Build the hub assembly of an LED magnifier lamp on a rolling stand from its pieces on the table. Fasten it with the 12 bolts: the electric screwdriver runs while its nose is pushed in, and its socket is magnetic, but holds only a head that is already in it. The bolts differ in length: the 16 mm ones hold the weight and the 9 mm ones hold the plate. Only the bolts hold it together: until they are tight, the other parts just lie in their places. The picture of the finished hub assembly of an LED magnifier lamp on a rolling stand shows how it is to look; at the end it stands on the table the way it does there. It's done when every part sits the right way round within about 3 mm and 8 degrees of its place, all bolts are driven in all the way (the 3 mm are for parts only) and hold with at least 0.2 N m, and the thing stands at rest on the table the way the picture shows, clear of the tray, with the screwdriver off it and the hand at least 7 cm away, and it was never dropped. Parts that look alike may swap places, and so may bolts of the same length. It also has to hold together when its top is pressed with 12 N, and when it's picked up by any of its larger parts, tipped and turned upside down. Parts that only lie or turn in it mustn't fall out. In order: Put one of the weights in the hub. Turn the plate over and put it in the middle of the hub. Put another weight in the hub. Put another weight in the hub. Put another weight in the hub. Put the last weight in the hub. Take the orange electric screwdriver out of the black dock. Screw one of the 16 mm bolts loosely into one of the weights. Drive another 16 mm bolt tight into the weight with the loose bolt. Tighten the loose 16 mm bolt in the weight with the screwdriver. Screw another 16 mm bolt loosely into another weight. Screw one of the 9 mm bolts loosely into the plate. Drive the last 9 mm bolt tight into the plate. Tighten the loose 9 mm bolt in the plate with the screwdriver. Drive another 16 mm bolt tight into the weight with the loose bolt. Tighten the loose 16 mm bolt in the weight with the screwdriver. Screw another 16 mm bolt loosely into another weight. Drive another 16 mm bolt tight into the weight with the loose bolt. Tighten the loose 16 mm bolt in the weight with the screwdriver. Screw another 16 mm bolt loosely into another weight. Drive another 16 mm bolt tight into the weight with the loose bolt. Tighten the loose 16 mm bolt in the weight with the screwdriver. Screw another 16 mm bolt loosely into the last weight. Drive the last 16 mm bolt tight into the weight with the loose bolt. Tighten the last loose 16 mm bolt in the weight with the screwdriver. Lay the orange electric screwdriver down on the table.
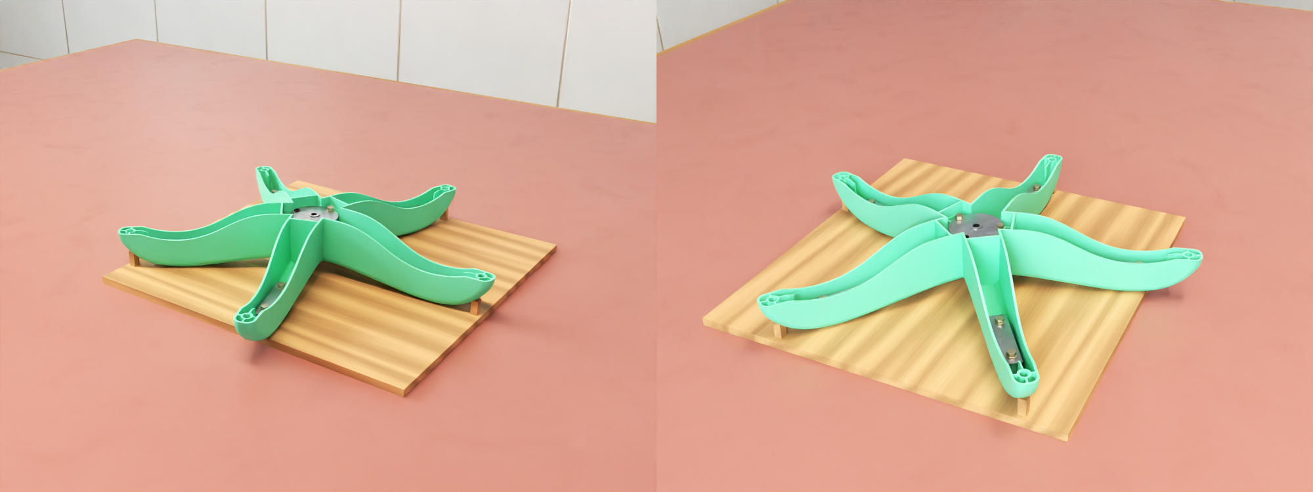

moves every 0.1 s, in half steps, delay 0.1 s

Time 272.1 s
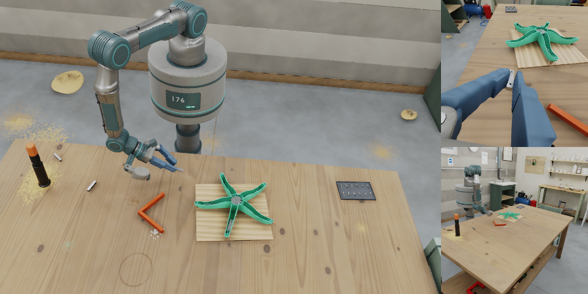C545 R474800522585553497483522404011e424671532

R586488485493464512500
R588488483494466510500
R590488483491466510500
R588490487491466511500
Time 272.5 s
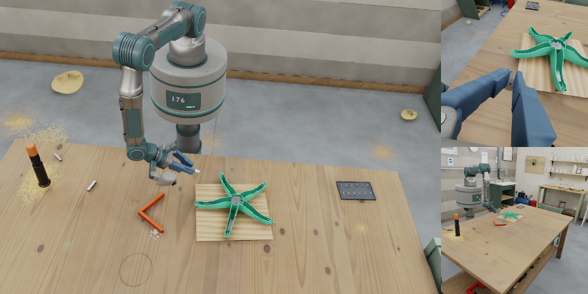C545 R492798518579560516506518402011e446665523

R589490487488466510500
R591490486487466509500
R594490483486466510500
R594490485485468510500
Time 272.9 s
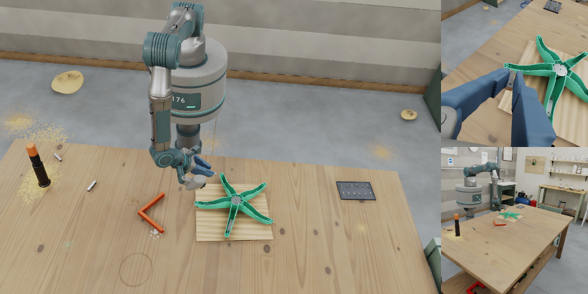C545 R511796515568567529530511405011e468661519

R596490484484468509500
R598488482483470507500
R597488482482472506500
R591488484482474504500
